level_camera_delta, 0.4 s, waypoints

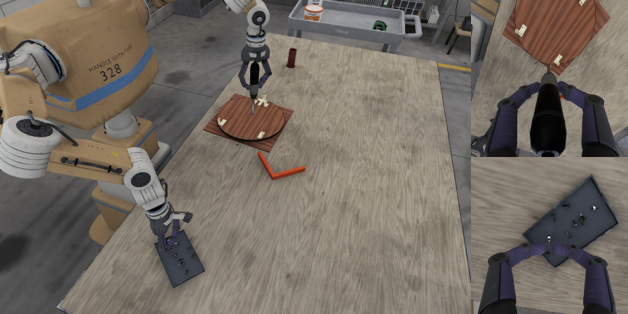R -173 798 441, 14 99 -3, -20 0 -98, 9, tips 0 -13 130, 0 12 130. L 70 568 905, 2 100 -2, 97 -2 23, 24, tips 0 19 146, 0 -21 146. Base. Camera 824, 1 71 70, 100 -1 0

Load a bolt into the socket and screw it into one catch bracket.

R502515501500501499499t500500500i500500500 L500499500500500500486t500476489i500536482
